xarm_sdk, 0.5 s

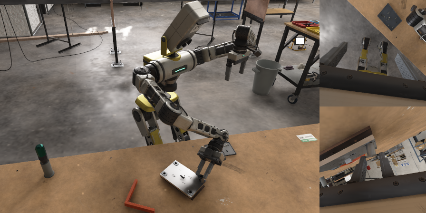R 541 -259 68, 23 -85 -47, 96 13 24, 29. L 392 98 400, 1 0 -100, 0 -100 0, 110. Base. Camera 944 -883 925, -62 55 -57, 65 76 2
right.set_servo_cartesian([540.8, -258.8, 68.1, 152.7, 57.9, 74.1])
right.set_gripper_position(225)
left.set_servo_cartesian([392.1, 97.7, 399.7, -179.9, -0.6, -0.1])
left.set_gripper_position(850)
base.move(0.0, 0.0, 0.0)

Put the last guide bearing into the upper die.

right.set_servo_cartesian([539.8, -258.0, 66.8, 157.7, 58.9, 78.4])
right.set_gripper_position(0)
left.set_servo_cartesian([392.2, 98.0, 399.8, -179.9, -0.6, -0.1])
